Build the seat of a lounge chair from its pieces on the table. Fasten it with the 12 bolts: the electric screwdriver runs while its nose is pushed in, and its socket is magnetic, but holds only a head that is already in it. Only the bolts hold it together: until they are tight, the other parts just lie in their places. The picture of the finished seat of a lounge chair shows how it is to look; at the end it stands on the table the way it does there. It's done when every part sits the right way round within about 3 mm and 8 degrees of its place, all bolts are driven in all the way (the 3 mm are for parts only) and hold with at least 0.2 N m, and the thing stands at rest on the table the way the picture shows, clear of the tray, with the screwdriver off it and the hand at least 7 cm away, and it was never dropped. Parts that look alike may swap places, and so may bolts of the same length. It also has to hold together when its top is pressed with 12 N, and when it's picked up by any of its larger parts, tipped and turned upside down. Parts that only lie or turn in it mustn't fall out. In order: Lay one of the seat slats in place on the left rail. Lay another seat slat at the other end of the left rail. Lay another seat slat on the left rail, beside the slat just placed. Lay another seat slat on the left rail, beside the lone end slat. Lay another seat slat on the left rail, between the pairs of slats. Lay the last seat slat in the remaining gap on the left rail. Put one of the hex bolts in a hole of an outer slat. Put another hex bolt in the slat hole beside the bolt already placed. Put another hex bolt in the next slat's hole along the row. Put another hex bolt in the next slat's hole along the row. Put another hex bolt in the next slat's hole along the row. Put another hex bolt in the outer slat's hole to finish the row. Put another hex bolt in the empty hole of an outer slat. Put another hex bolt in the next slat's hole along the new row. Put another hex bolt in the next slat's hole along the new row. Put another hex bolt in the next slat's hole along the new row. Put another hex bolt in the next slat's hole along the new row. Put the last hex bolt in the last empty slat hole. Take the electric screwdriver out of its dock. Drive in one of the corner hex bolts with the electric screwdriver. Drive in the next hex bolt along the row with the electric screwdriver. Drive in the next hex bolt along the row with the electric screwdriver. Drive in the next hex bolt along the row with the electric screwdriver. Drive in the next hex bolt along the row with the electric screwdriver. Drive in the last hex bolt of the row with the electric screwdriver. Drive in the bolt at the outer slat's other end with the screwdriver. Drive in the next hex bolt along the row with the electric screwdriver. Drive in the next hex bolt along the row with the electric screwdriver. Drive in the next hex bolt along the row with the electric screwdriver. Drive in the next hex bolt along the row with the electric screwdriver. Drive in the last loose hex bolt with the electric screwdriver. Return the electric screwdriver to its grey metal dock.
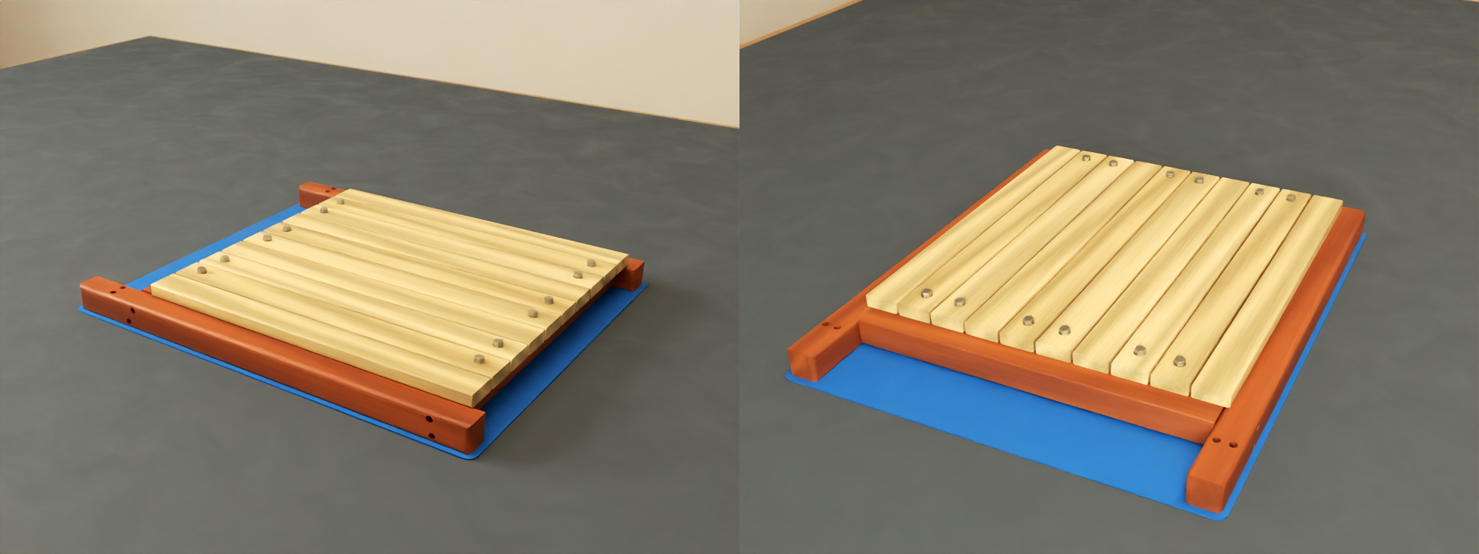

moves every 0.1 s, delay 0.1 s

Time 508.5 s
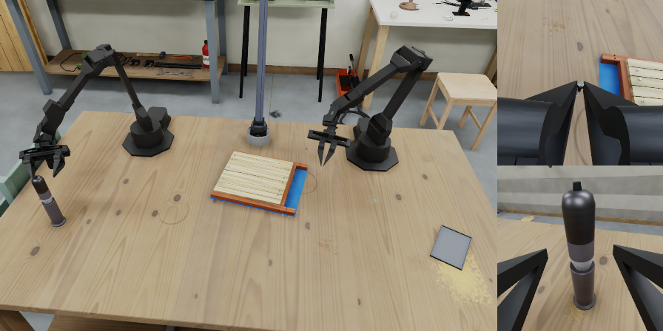C541 R335709471530529409405498468060 L553717505463562431410493542006

L458524555502527498500
L460524547502523497500
L465524538502517497500
L470518526502512498500
L476511516
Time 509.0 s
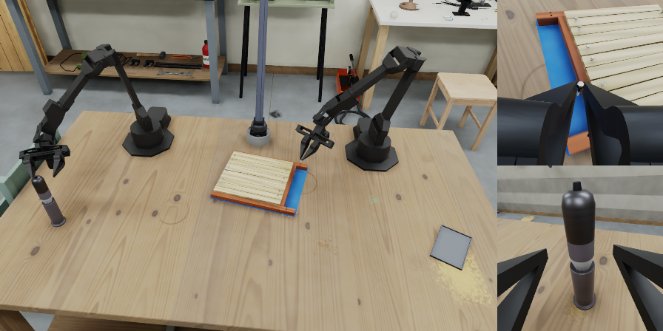C541 R335709471530529409405498468060 L540728524446566448427494568006

L481506509
L485502505
L487500504
hold
L490496503
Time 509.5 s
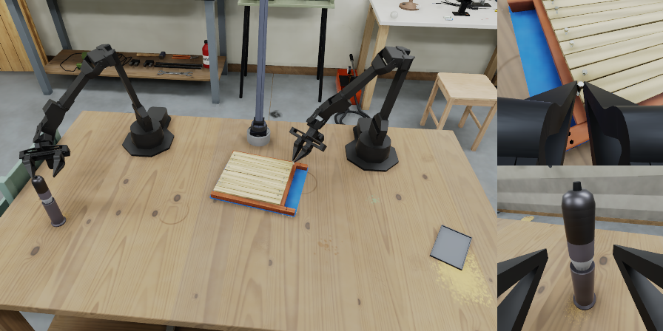C541 R335709471530529409405498468060 L536733527445568451430495571006

hold
L492494502500501502500
L493494502
hold
hold
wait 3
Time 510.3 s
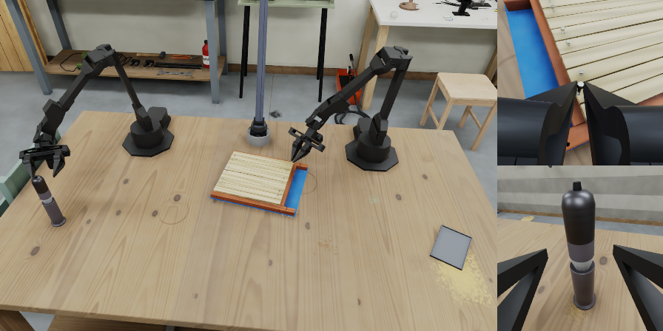C541 R335709471530529409405498468060 L535733527445568451430495571006

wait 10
L493496501
L490498501
L487501502
L485502502
L485502502
L486500502
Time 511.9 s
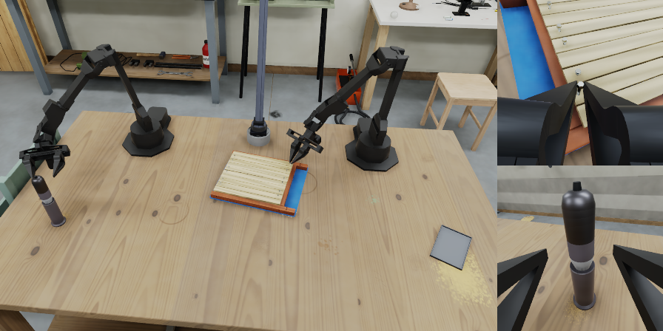C541 R335709471530529409405498468060 L532736527445568451430495571006

L488498502
L490498502
hold
L492497502
L492497502
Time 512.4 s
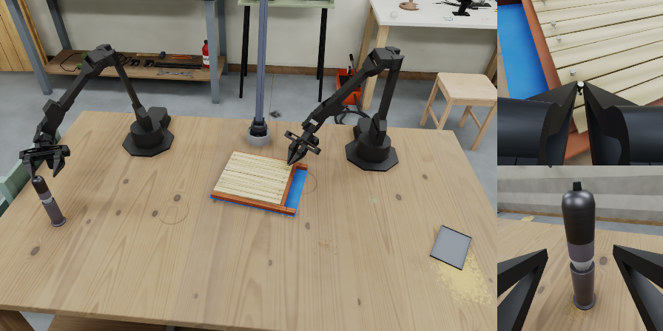C541 R335709471530529409405498468060 L531737527445568451430495571006

hold
L493497501
L493497501
L493497501
L493497501
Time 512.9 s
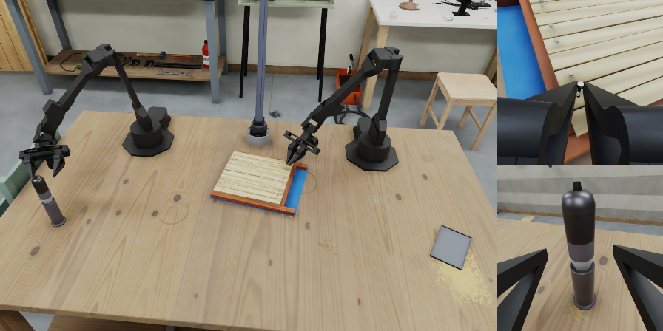C541 R335709471530529409405498468060 L530737527445567451430495571006

L493498501
L494498501501500501500
L495499501502499501500
L496499501
L496500501502499501500
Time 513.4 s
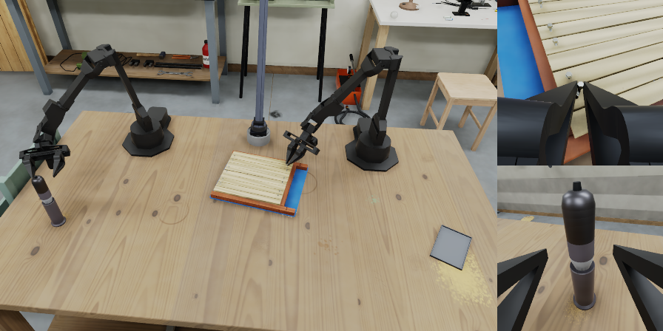C541 R335709471530529409405498468060 L530737527445567451430494571006

L497500501502499501500
hold
hold
hold
hold
